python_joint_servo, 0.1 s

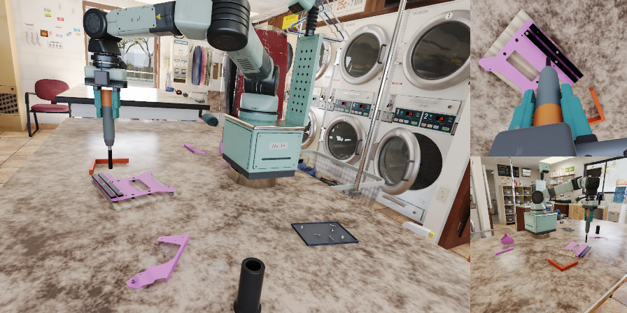R joints -50 71 -84 94 -109 -83 65, 515 28 246, 0 1 -100, 96 -28 -1, 30. Camera 500 835 371, -42 -86 -28, -91 41 10
arm.servo_j([-0.878, 1.235, -1.463, 1.639, -1.897, -1.457, 1.134])
arm.gripper.move(0.030)

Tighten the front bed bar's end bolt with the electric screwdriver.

arm.servo_j([-0.972, 1.227, -1.456, 1.669, -1.901, -1.441, 1.136])
arm.gripper.move(0.000)
